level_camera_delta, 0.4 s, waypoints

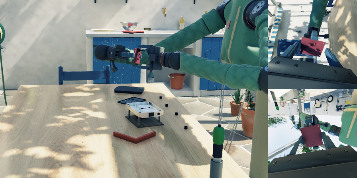R 15 283 1866, 84 -1 -54, 53 19 82, 59. L 32 284 1857, -85 -1 53, -11 98 -16, 88. Camera 593, 0 24 97, 100 -2 0

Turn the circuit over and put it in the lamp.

R500500500500500500496 L545500472
